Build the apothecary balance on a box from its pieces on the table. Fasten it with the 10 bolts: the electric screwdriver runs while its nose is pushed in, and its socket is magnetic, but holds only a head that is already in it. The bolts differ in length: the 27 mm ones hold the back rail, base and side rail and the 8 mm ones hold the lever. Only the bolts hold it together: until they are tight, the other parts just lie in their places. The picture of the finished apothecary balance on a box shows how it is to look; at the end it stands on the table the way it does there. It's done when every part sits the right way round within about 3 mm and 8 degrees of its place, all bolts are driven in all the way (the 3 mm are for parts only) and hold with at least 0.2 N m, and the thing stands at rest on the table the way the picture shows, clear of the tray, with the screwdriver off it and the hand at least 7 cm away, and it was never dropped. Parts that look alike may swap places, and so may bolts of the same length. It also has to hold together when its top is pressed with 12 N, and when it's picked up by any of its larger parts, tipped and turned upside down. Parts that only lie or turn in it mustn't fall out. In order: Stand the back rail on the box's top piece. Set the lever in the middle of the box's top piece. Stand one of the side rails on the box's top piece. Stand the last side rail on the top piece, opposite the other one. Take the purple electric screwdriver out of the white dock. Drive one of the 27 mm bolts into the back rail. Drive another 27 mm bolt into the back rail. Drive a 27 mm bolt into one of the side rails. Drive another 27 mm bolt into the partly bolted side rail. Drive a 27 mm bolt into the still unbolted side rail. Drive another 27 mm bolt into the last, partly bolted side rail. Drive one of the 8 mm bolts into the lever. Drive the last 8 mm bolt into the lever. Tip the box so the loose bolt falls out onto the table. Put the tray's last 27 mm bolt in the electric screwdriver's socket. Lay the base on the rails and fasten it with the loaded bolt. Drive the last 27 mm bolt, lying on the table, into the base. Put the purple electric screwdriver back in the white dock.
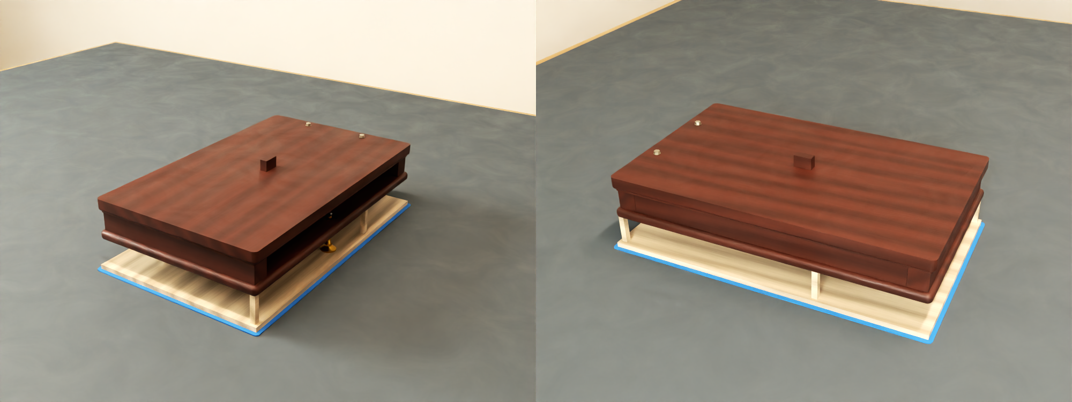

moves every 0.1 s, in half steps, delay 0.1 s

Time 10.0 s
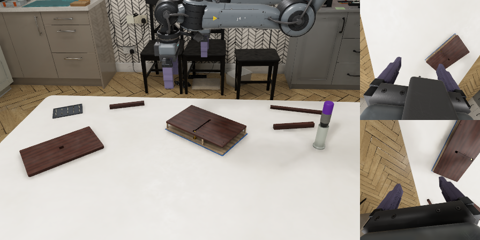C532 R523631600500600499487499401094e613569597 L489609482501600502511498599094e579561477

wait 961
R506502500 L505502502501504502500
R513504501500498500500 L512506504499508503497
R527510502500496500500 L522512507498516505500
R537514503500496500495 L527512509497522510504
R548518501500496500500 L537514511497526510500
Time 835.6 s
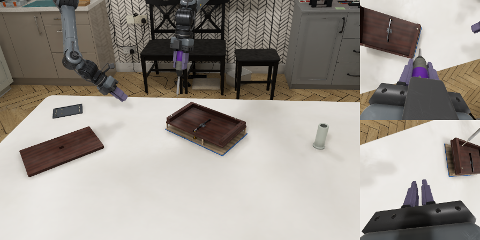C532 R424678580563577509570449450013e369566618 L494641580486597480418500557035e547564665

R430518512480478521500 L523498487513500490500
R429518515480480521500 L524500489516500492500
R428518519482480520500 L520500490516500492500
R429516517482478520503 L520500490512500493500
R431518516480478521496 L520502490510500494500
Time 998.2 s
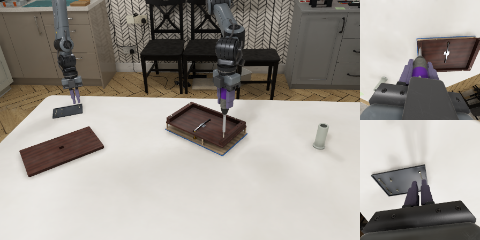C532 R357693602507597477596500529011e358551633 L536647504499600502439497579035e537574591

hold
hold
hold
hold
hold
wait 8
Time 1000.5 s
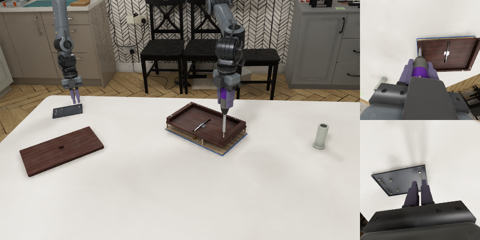C532 R357693602507597477596500529011e358551633 L536647504499600502439497579035e537574591

hold
hold
hold
hold
hold
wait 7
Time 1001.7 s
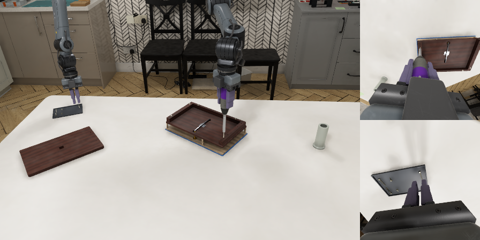C532 R357693602507597477596500529011e358551633 L536647504499600502439497579035e537574591

hold
hold
hold
hold
hold
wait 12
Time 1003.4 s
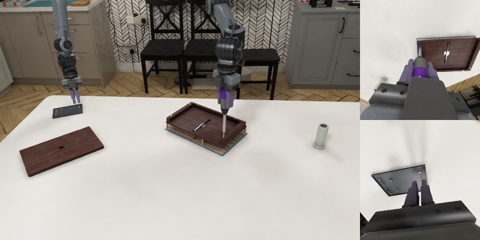C532 R357693602507597477596500529011e358551633 L536647504499600502439497579035e537574591

hold
hold
hold
hold
hold
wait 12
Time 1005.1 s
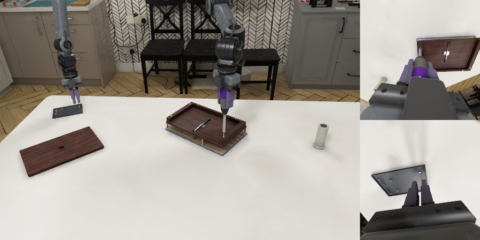C532 R357693602507597477596500529011e358551633 L536647504499600502439497579035e537574591

hold
R501504504 L499500498
R501510508 L501504497
R502516510 L502504499
R503520507 L502504499
R501520504
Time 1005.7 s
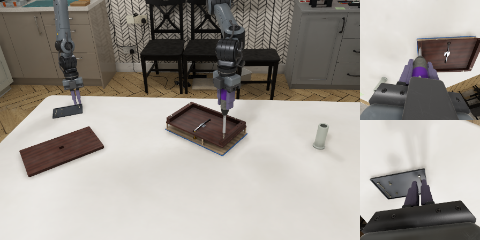C532 R357696604508597477596499529011e359552632 L536648504499600502439497579035e537574590

R500514500
R502510499
R500506500
R499504498
R495502498
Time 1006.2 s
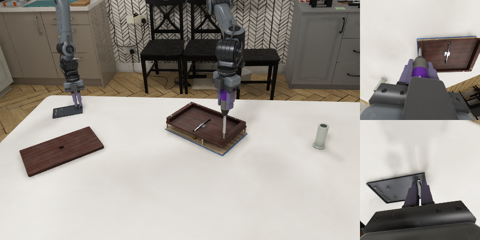C532 R357699604507597477596500529011e362556630 L536648504499600502439497579035e537574590

R493500498
R490500497
hold
R504502499
R507502495
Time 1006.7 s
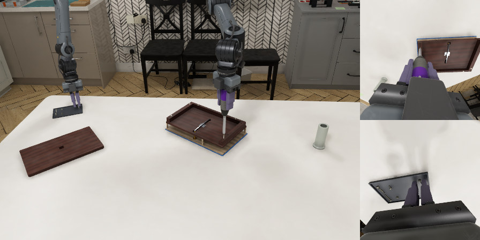C532 R356699604507597477596500529011e362556629 L536648504499600502439497579035e537574590

R506500489
R505500490
R503504497
hold
R500502500
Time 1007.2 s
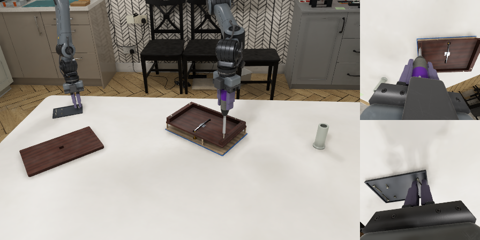C532 R357700602507597477596500529011e362557629 L536648504499600502439497579035e537574590

hold
R499500498
hold
hold
hold
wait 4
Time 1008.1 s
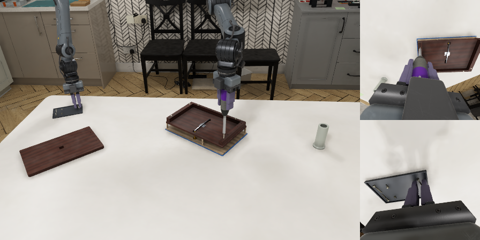C532 R357700602507597477596500529011e362557629 L536648504499600502439497579035e537574590

hold
hold
hold
hold
hold
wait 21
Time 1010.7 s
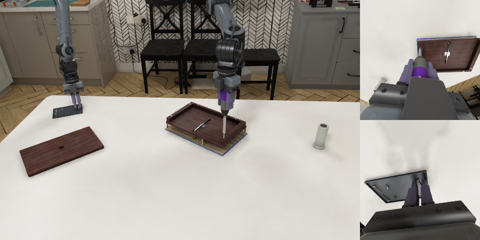C532 R357700602507597477596500529011e362557629 L536648504499600502439497579035e537574590

hold
hold
hold
hold
hold
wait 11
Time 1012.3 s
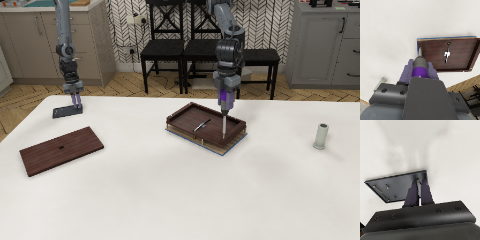C532 R357700602507597477596500529011e362557629 L536648504499600502439497579035e537574590

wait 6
L500500500
L502504499
L502508499
L500512500
L500514500
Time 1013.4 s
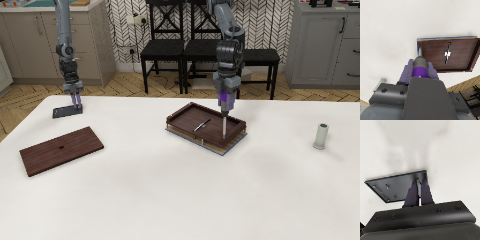C532 R357700602507597477596500529011e362557629 L536650504499600502439497579035e537573590

L501512502
L500508500
L500504500
L499502498
hold
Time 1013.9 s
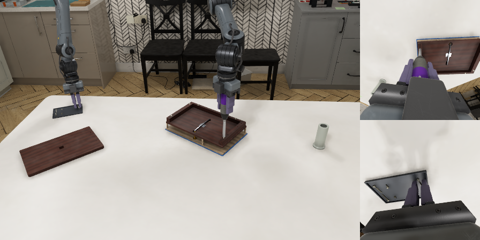C532 R357700602507597477596500529011e362557629 L536653504499600502439498579035e538573589

hold
hold
hold
hold
hold
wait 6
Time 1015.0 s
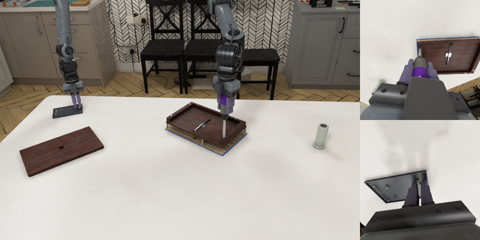C532 R357700602507597477596500529011e362557629 L536653504499600502439497579035e538573589

hold
hold
hold
hold
hold
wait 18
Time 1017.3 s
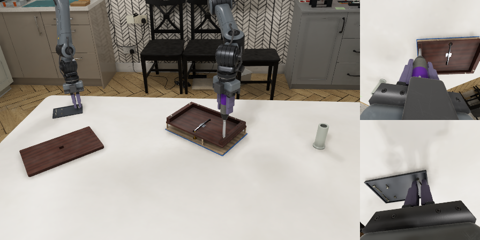C532 R357700602507597477596500529011e362557629 L536653504499600502439497579035e538573589

hold
hold
hold
hold
hold
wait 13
